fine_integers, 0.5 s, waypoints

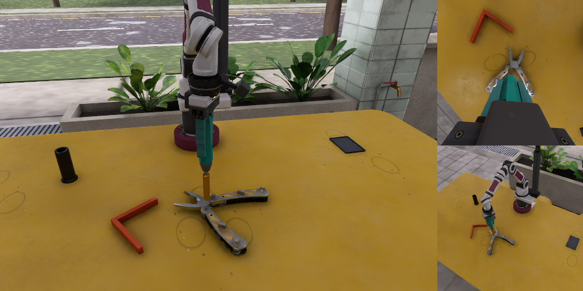R 423 -22 201, -2 -3 -100, -87 50 0, 30. Camera 1041 -95 548, -87 15 -48, 17 99 0
42308,-2205,20128,15581,-26902,222,3012

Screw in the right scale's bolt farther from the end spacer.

39108,-405,20774,13812,-27993,142,0
